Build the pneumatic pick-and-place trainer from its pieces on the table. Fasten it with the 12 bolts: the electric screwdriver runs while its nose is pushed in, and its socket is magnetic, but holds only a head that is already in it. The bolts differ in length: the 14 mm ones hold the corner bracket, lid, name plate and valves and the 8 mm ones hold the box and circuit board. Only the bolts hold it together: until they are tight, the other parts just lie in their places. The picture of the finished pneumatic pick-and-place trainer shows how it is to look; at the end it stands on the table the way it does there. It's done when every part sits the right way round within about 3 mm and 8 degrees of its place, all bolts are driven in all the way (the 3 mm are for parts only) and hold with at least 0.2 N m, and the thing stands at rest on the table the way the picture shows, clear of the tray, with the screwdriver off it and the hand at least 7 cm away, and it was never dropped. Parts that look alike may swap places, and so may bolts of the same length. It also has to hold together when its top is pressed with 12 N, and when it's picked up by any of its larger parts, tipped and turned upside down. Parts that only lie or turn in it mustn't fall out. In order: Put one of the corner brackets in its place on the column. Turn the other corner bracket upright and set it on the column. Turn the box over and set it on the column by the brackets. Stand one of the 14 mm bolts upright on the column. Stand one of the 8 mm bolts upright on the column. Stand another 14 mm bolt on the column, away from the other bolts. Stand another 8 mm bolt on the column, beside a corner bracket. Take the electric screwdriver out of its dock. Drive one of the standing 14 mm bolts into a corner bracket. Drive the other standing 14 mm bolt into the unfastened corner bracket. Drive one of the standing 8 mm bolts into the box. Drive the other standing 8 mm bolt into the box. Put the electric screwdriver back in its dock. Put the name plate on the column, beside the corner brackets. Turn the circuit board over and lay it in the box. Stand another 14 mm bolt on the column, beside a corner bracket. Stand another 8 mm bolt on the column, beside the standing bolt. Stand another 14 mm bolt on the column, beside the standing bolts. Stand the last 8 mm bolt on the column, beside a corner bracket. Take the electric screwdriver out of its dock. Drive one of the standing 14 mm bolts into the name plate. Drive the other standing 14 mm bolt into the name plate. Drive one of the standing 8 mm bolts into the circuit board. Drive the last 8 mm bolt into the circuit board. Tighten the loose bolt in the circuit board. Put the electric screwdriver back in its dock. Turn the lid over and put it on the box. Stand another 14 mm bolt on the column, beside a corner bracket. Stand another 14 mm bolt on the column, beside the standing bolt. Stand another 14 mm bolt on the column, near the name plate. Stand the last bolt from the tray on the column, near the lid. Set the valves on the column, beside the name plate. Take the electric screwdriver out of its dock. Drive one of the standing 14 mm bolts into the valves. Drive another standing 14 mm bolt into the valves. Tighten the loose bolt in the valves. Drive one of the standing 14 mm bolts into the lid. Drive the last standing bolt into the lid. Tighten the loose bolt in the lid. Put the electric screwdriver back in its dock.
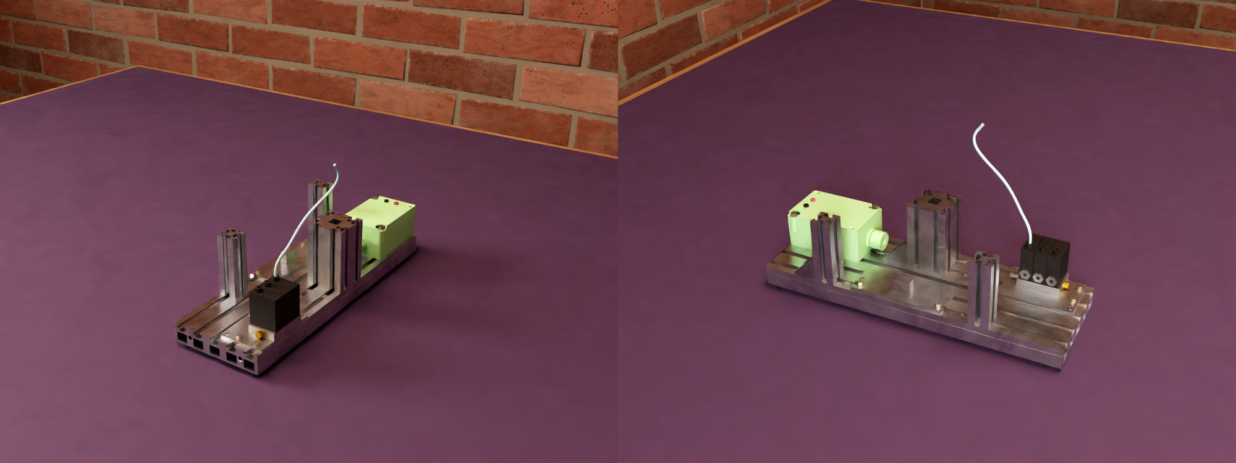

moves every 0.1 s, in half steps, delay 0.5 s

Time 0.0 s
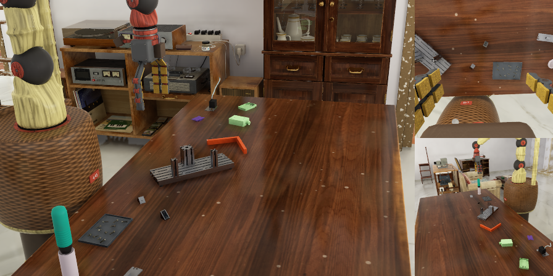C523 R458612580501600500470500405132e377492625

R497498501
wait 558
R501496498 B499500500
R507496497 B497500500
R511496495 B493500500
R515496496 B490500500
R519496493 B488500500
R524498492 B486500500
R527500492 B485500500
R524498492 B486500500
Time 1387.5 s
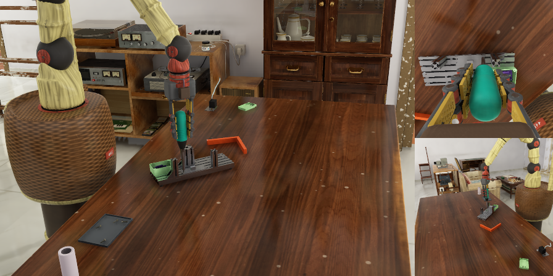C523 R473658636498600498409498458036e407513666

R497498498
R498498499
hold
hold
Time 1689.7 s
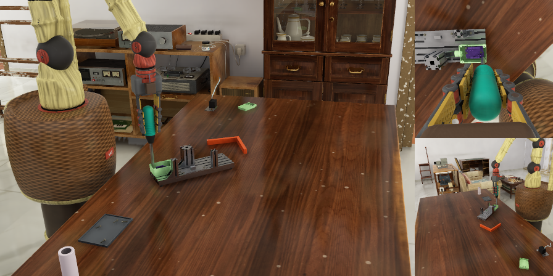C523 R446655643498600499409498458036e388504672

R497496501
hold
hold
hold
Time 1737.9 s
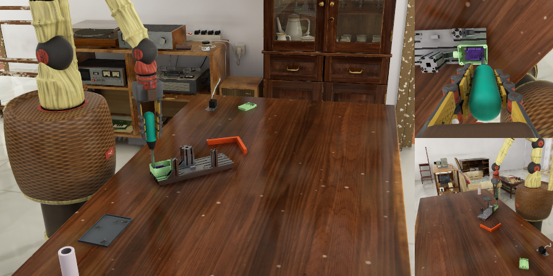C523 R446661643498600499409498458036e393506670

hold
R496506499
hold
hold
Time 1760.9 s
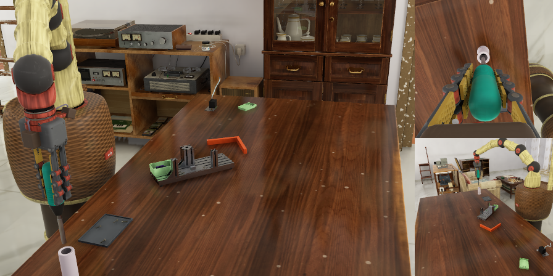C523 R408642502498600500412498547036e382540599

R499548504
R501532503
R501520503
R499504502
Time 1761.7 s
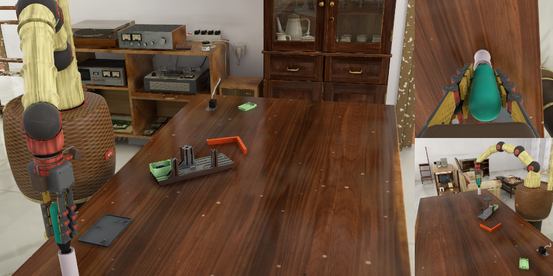C523 R407666502498600500412498547036e383550594

hold
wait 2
R499498504
R499500504
R499502504
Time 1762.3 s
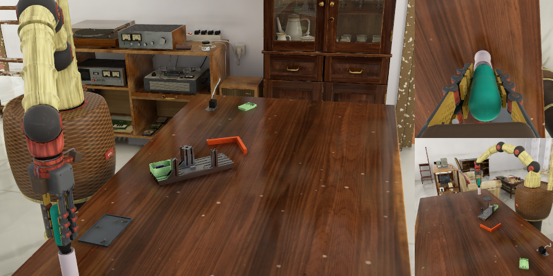C523 R407666502498600500412498547036e383550594

R498500503
R498492503
hold
hold
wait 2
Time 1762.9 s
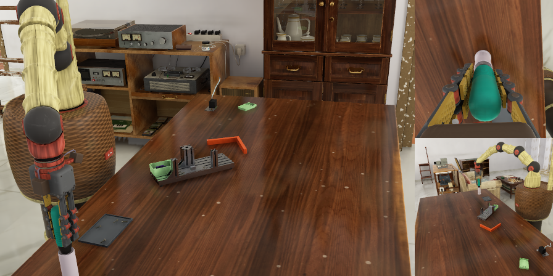C523 R408667502498600500412498547036e383551594

hold
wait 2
R498496503500500500518
hold
hold
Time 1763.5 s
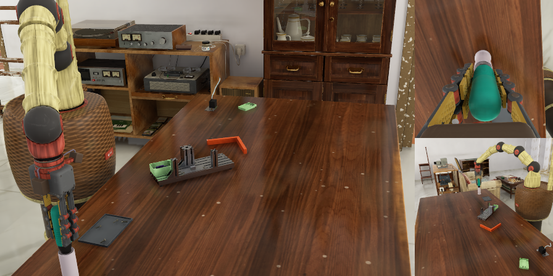C523 R407667502498600500412498547036e383550594

hold
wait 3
R499496502
hold
hold
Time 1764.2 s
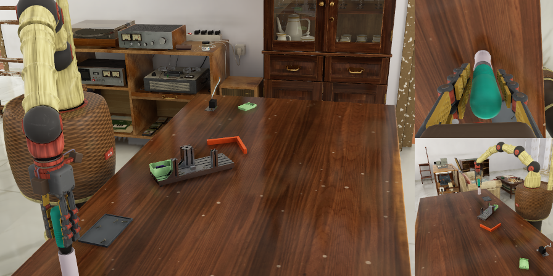C523 R407666502498600500412498547055e383551594

hold
hold
hold
hold
hold
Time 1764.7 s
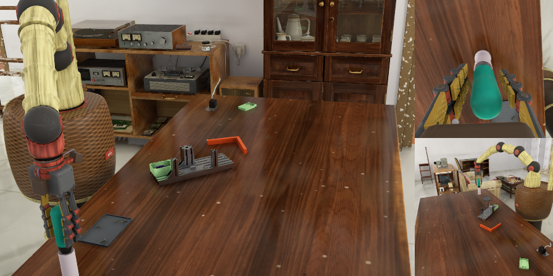C523 R407666502498600500412498547054e383551594

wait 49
R498490503
R498476503
R498458503
R498440503
R498430503
R501428503
R501428503
R501424503
R499426502503500499512
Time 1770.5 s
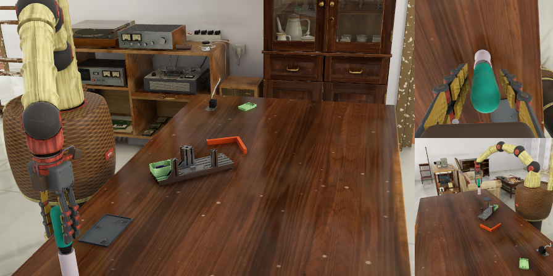C523 R407661502498600500412498547054e382547596

R500434500
R499458502
R499480502
R499492502
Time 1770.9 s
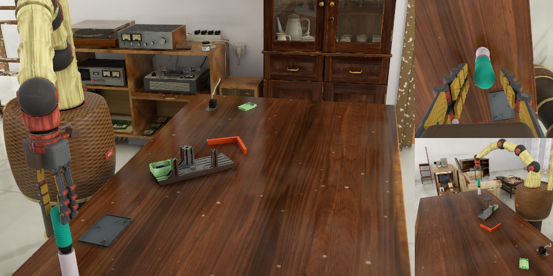C523 R407647502498600500412498547054e382541599

hold
hold
hold
hold
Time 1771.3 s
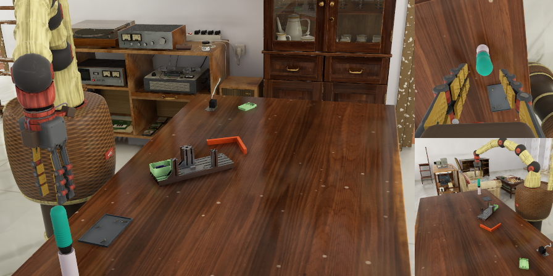C523 R408636502498600501412498547061e381538600

hold
hold
hold
hold
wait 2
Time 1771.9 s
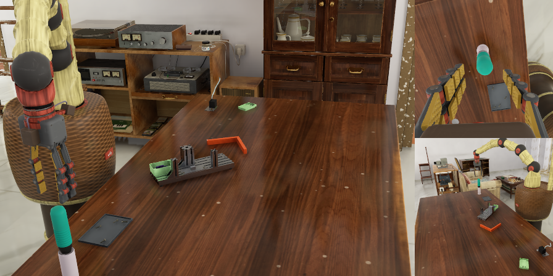C523 R408636502498600501412498547066e381539600

B500503500
B500513500
B500528500
B500542499
B500552499
B500556499
B500553499
B500543499
R494504494500500500500 B500528500
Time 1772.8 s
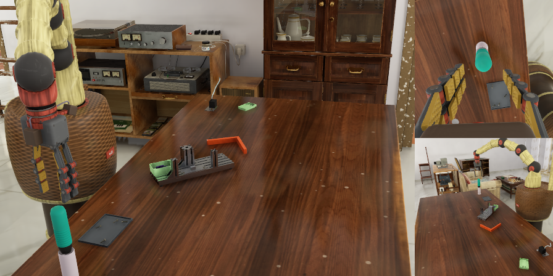C523 R410637511498600501412498547066e384537610

hold
hold
hold
hold
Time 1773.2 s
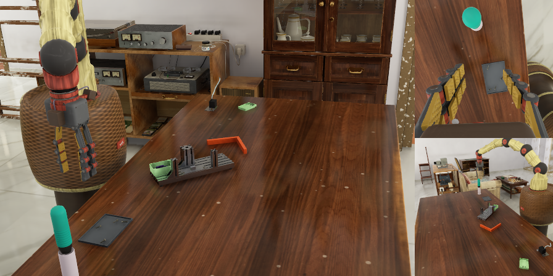C523 R416636530498600501412498547066e390539629

hold
hold
hold
hold
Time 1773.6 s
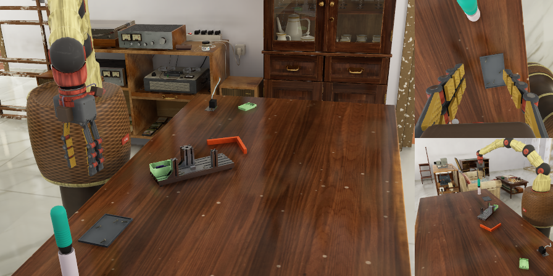C523 R417637533498600501412498547066e391539632

hold
hold
hold
hold
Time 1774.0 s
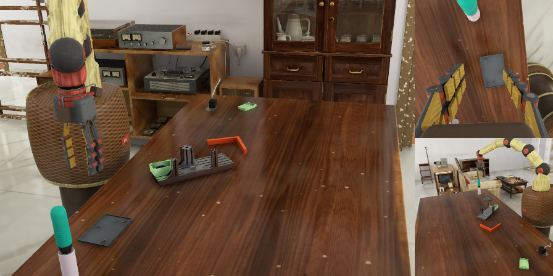C523 R417636534498600501412498547066e391538633

hold
hold
R498504503
R498516503e503532492
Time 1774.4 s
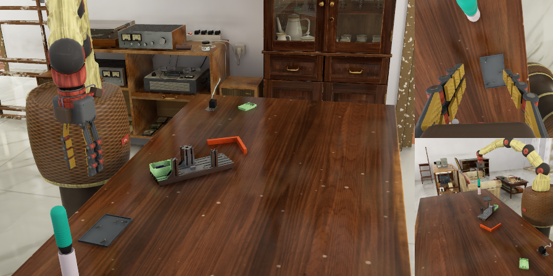C523 R417636534498600501412498547066e391538632

R498534503e503550492
R498548503e503566492
R499552502e503570492
R498554503e503572492
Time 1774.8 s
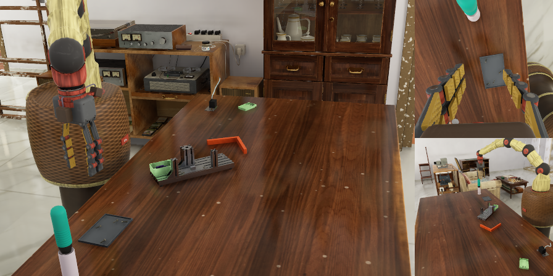C523 R417637534498600501412498547066e391538632

R499552504e503568492
R499540504e503558492
R499526502
hold
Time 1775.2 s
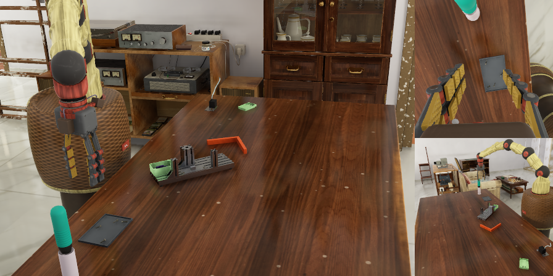C523 R417648534498600501412498547066e391548632

R499498502
hold
hold
hold
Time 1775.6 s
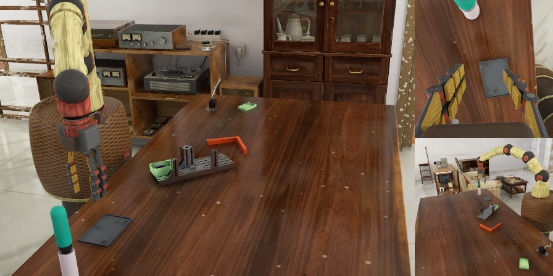C523 R417656534498600501412498547066e391558632

hold
R498496503
hold
hold
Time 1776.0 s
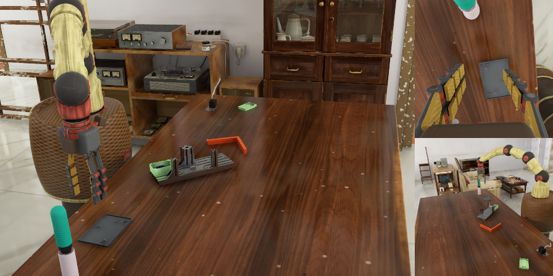C523 R417657534498600501412498547066e391558632

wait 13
R500496507
R505498518500496500500
R511498531500492500500
R515500546500488500500
R522500558500484500500
R533502577500476500500
R540502591500472500500
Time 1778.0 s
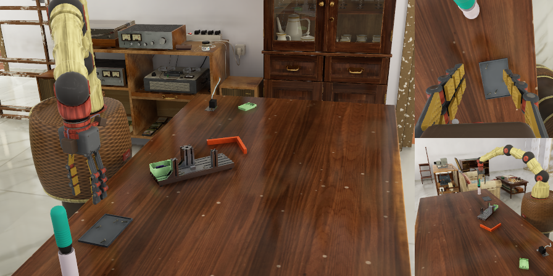C523 R418657536498600501411498545066e391557633

R544504604501470498500
R543506605501470498500
R543508605501470498500
R543510605501470498500
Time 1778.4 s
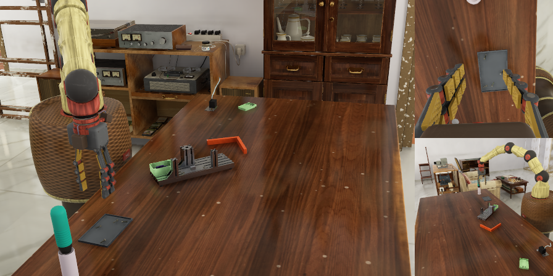C523 R423658549498600500405498533066e393550640

R543510605501470498500
R545508606501470498500
R545504606501470498500
R545502606503470499500
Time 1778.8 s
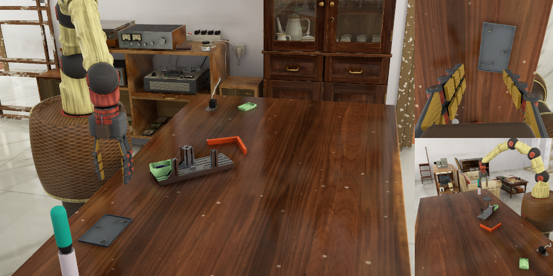C523 R433660570499600499401499512066e396540654

R542502607503470499500
R542504607501470498500
R542502607501470498500
R543500605501472498500
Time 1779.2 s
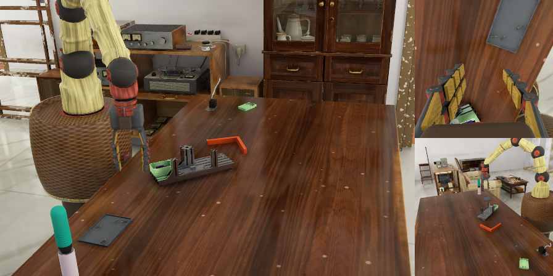C523 R442662592499600499400499490066e398534666

R543498602503470499500
R544496601503470499500
R545498602501470498500
R546502605501470498500
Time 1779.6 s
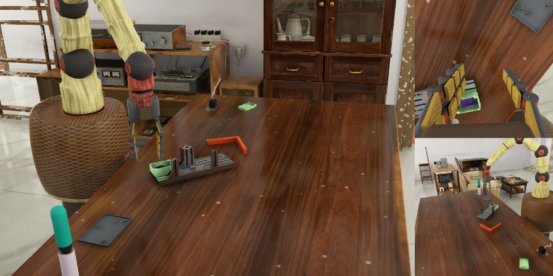C523 R450663612500600498404499471066e400529678

R548502606501470498500
R549502604503470499500
R548502601504470498500
R546504600502470497500
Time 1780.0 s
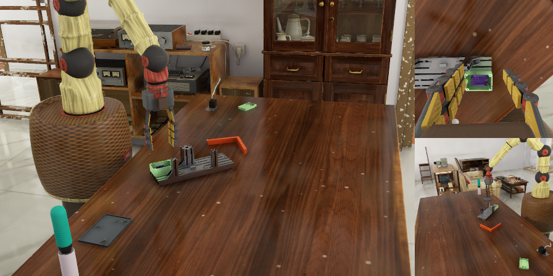C523 R460664635500600498414499449066e401526688

R544502601502470497500
R543502602501470498500
R545502602503470499500
R546504605503470499500
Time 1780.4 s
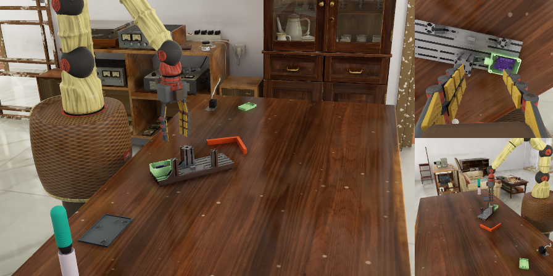C523 R469665654500600499425499434066e403525697

R545506606504470498500
R544506608502470497500
R542506607502470497500
R543504605503470499500
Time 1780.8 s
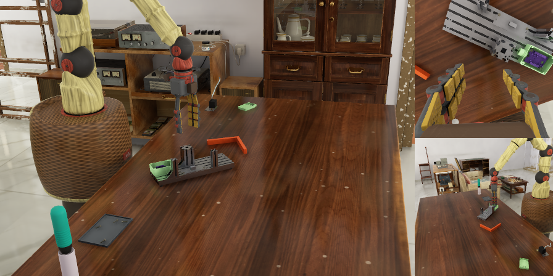C523 R477666676501600498441499419066e406524704

R544508604503470499500
R546510600503472499500
R546506597504470498500
R545502595504470498500
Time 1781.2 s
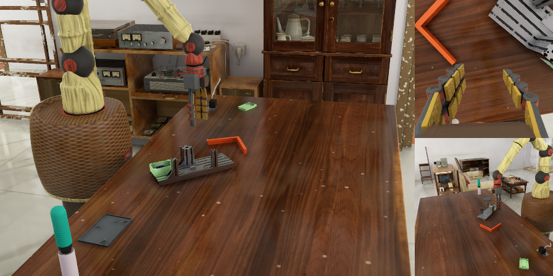C523 R487668701502600499462500407066e411526712

R547504596502470497500
R548506601502470497500
R549508604501470498500
R549506604503470499500
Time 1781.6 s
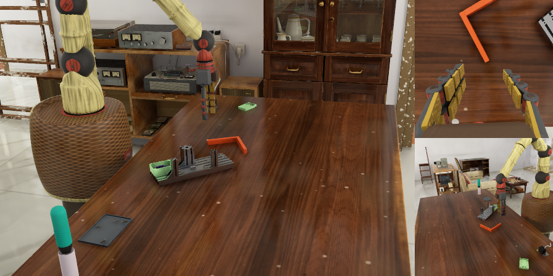C523 R496670721502600500483500401066e418528719

R548506601503470499500
R546506600504470498500
R545504602502470497500
R548502606502470497500
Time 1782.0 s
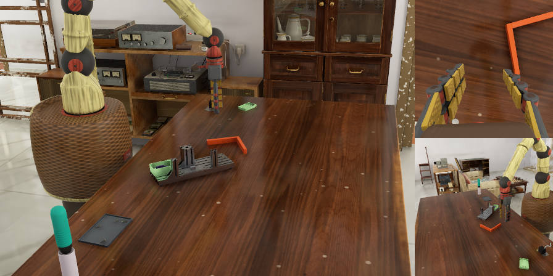C523 R506672742502600500504499400066e426533728

R546506605501470498500
R543512602503470499500
R541510601503470499500
R538506602502470497500
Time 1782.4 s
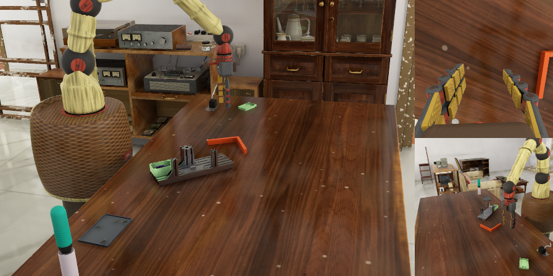C523 R515674764503600501526500403066e433539738

R539508600502470497500
R543514598502472497500
R542522595501472498500
R541526594501476498500
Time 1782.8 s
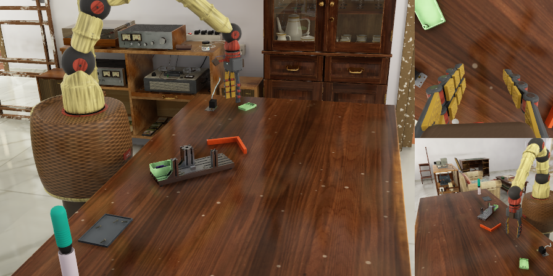C523 R524677785502600501546500411066e441547749

R539526590
R532522574
R518520541
R507516512
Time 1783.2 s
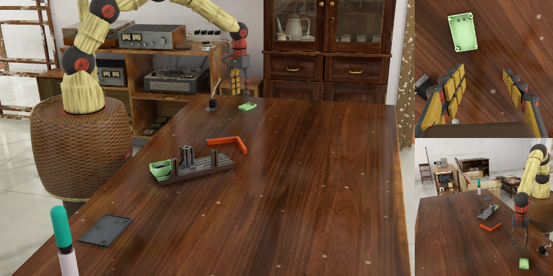C523 R532680803503600502561500421066e448559760

R499508497
hold
hold
hold
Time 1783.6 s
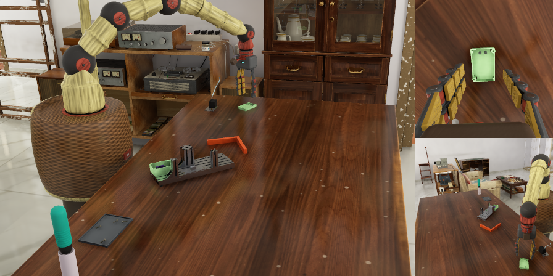C523 R538686818502600502566500425066e454572769

hold
hold
hold
hold
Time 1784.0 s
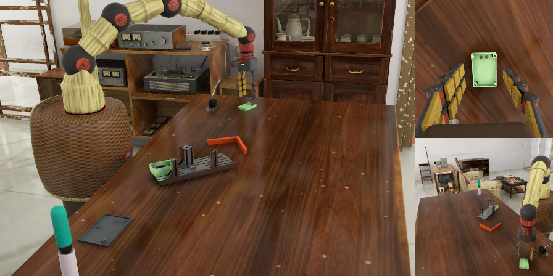C523 R539687818503600503566500425066e454572769

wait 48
R494510494
R490532486502498501500
R490544486
R493538493
R496526499
R497522501
R498512499
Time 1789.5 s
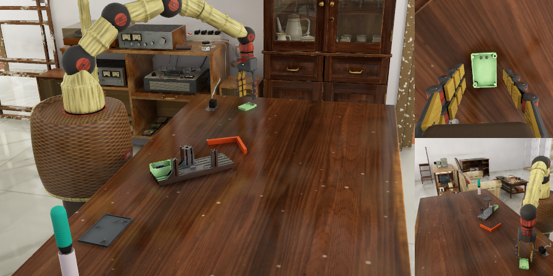C523 R538690817503600503566500425066e454573768

hold
hold
hold
R498496499500500500483
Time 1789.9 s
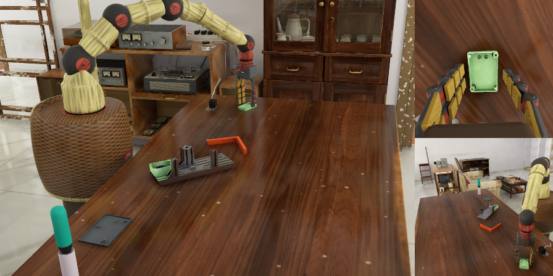C523 R537698817502600503566501425066e456577769

hold
hold
hold
hold
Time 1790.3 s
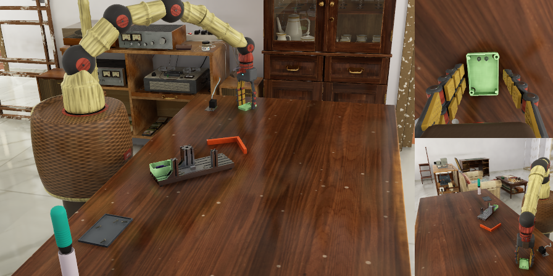C523 R537699817502600503566501425066e456577769

hold
hold
hold
hold
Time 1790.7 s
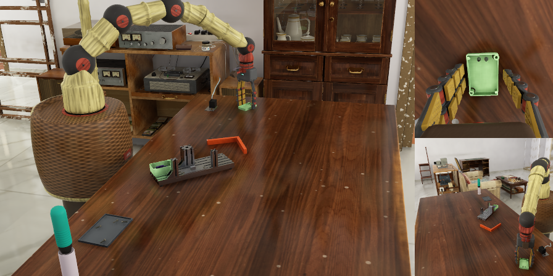C523 R538699817502600503566501425059e456578769

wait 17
R496488499
R496468502
R491452489501504498500
R478448454501512498500
R463456418500522500500
R461456400499532502500
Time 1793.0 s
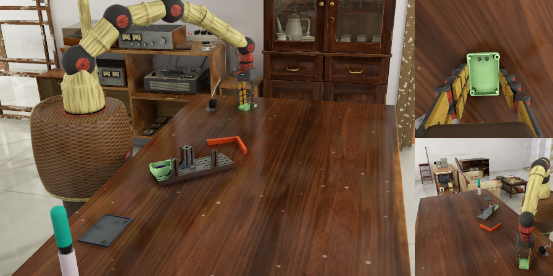C523 R538698817502600503566501425050e456577769

R461458395499536502500
R460466394499538502500
R457472395499540502500
R451472396499540502500
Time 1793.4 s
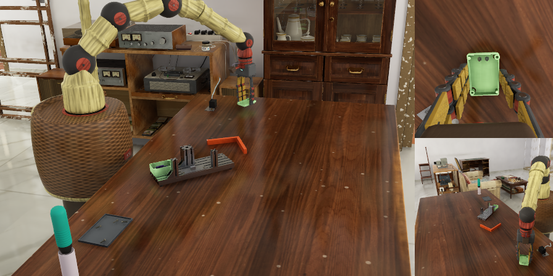C523 R535691811503600503562501422050e452566763

R450470395499538502500
R452476394499538502500
R458482393499540502500
R460482394498540503500e474480452
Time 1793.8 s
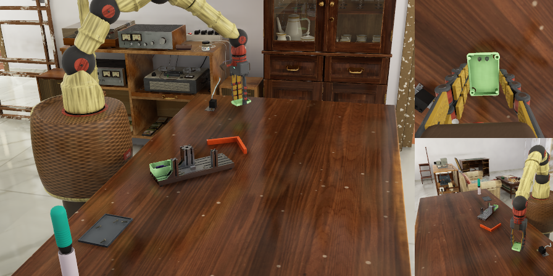C523 R526683787504600503537501407050e445552752

R455480394498538503500
R452480391499538502500
R453476390499538502500
R453480390499538502500
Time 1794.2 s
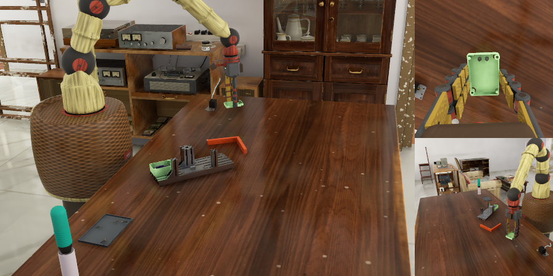C523 R517679766504600502510502400050e437542740

R456482389499540502500
R457482390499540502500
R456482392498538503500
R454484393498538503500
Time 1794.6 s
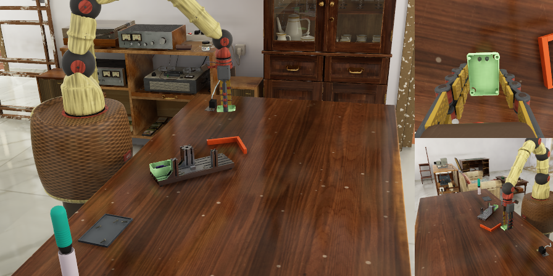C523 R509675744504600501482502402050e428536730

R452486391499538502500
R454488393497538501500
R457488395497540501500
R460488394499540502500
